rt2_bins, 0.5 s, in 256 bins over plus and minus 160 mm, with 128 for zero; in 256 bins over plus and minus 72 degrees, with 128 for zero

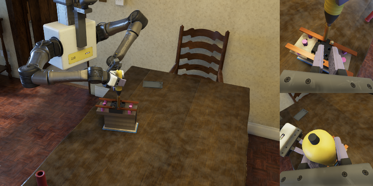R 600 -156 324, 15 87 -47, 98 -17 0, 35. L 531 -112 238, 67 -56 -48, -64 -77 0, 15. Base. Camera 1515 -1132 1046, -54 67 -51, 77 64 4

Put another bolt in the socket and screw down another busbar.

0 128 128 122 128 128 128 200 128 128 128 128 128 128 215 128 128 128
